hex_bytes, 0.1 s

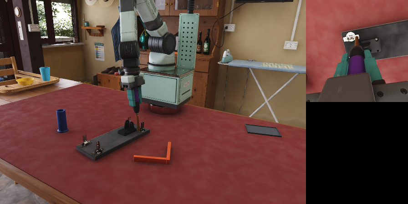R -68 325 928, 11 99 -7, -64 2 -77, 30. Camera 1240, 1 33 94, 100 -2 0

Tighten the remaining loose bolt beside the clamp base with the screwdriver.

8198008057F67CC801FEC
